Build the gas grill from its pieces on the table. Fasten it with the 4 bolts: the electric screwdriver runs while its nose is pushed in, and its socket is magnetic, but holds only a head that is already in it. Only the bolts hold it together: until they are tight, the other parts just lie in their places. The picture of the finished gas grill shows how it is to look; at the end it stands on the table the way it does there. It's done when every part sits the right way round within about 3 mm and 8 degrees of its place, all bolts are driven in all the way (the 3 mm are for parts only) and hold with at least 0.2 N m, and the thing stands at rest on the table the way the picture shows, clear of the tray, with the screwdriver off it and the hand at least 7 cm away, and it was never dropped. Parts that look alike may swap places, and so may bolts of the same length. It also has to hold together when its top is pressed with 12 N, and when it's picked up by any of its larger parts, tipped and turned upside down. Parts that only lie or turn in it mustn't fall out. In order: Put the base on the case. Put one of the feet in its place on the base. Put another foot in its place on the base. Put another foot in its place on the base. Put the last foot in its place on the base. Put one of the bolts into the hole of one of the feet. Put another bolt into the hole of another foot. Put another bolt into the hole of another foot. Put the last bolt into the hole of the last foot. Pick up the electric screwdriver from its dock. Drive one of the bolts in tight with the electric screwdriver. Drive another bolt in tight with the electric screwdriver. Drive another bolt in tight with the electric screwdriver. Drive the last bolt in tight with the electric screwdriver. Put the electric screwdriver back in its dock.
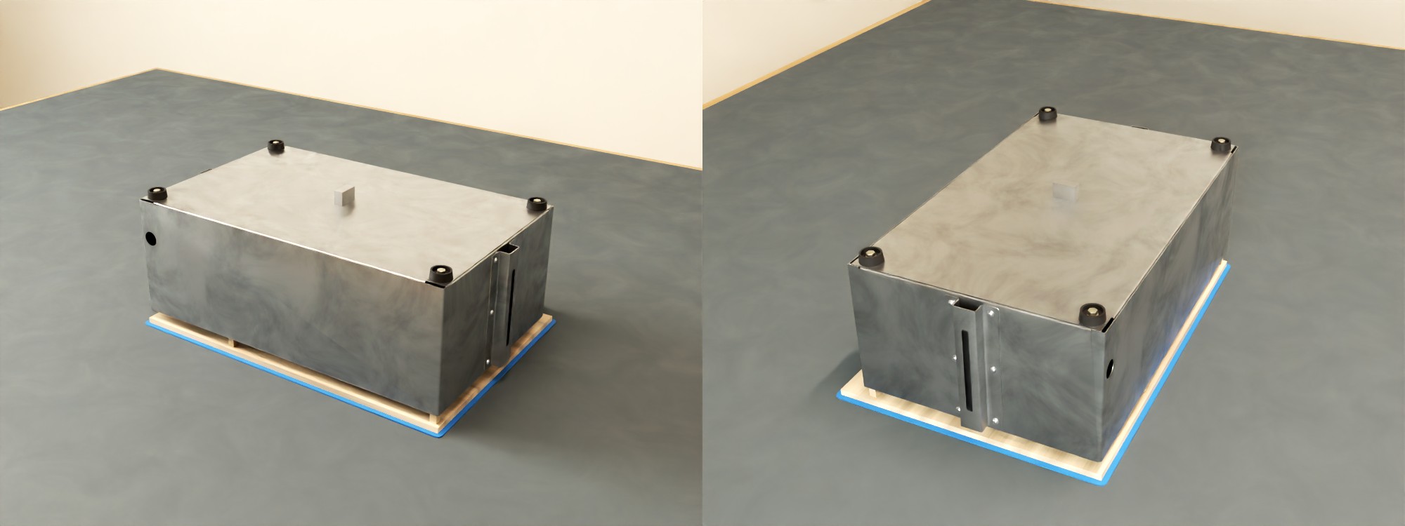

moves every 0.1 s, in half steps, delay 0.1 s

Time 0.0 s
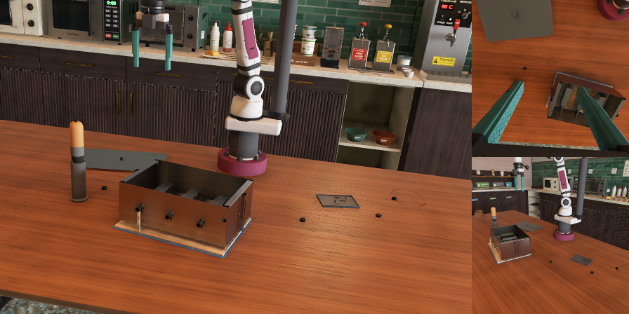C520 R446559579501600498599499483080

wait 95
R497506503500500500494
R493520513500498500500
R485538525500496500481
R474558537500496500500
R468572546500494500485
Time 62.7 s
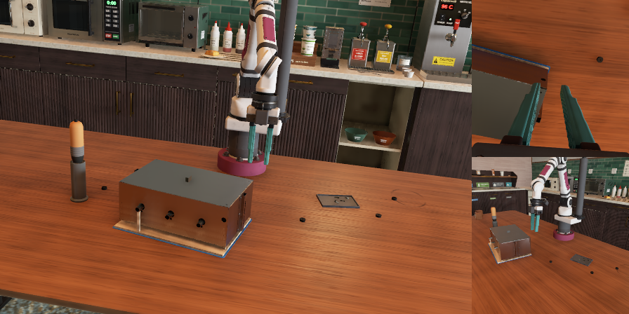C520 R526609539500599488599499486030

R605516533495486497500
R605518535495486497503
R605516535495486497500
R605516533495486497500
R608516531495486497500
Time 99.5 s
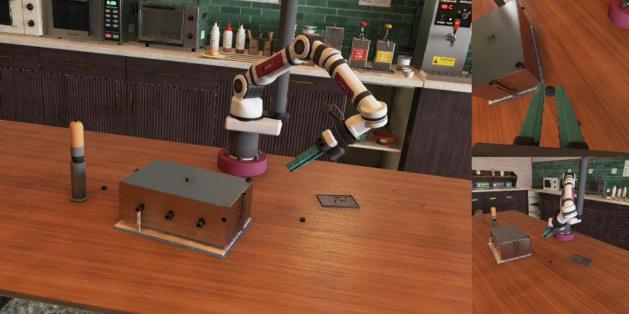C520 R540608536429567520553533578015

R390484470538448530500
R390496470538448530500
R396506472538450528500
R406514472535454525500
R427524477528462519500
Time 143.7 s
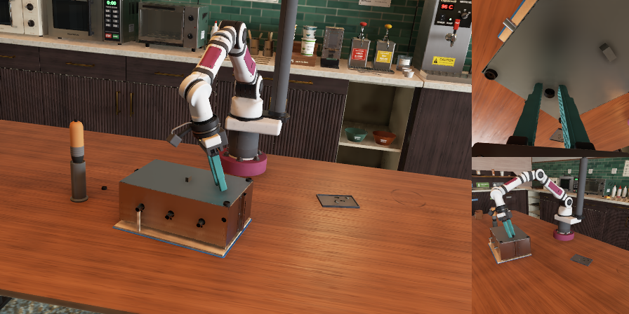C520 R499618513529595512465499594023

hold
hold
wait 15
R500496500
R498484500502506499500
R494476499503514495500
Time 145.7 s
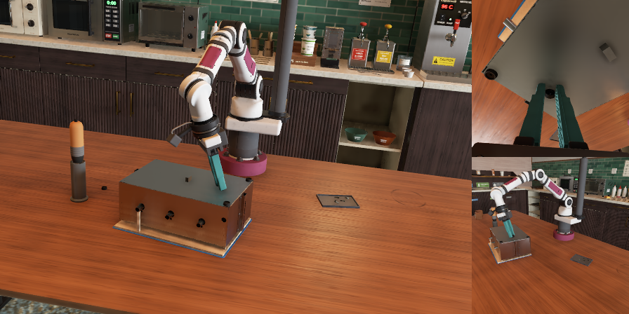C520 R499617513530595512466499594015

R487482501509530488500
R483492504515548481500
R478496505518558478500
R478498507518560478500
R476500504520560478500
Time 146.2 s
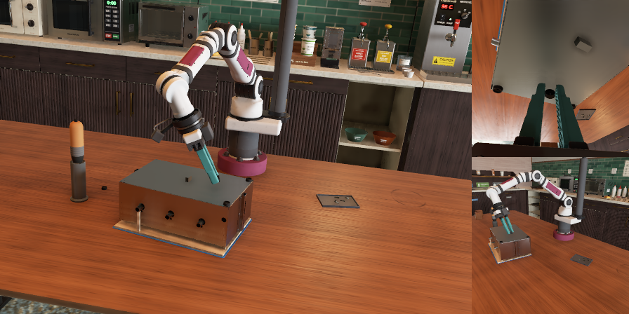C520 R494614515549587506508488599015

R475498502520560476500
R475496500522558477500
R475496500525556475500
R475496500525556475500
R473498501525556473500
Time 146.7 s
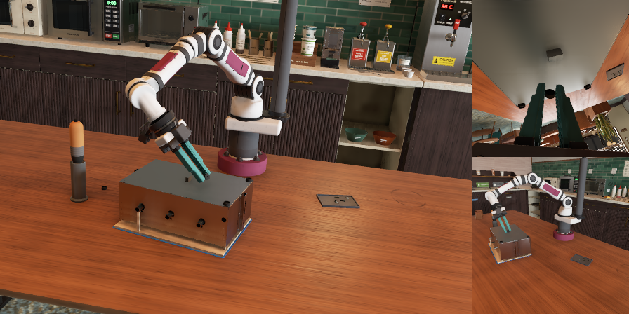C520 R489613515566575494548465580015

R473498501525556473500
R473496499526556471500
R473496499526554471500
R473496499528552470500
R471498499529552468500
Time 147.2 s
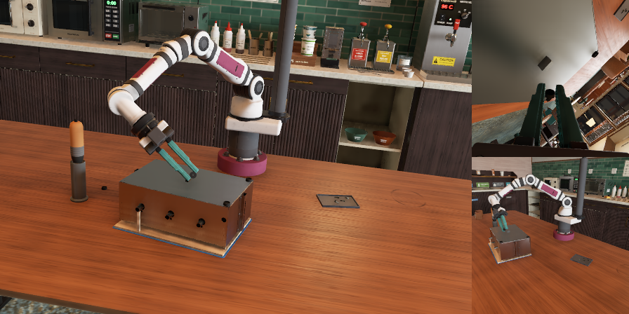C520 R482612516575560473566434537015

R471498501527552468500
R471498499527550468500
R471498499527550466500
R471498499526550463500
R471498501526548461500
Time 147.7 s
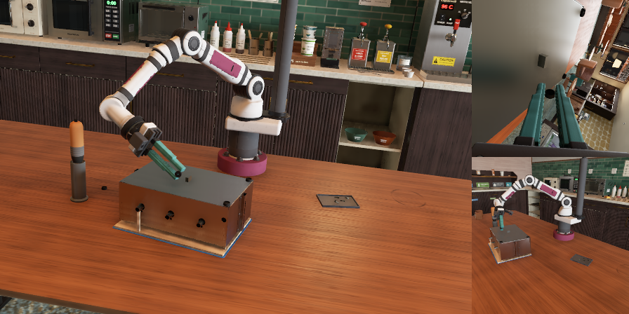C520 R475611516574546451546412488015

R469498500526546461500
R467498500525546459500
R467498500525546459500
R468498498523546458500
R467498500521546456500
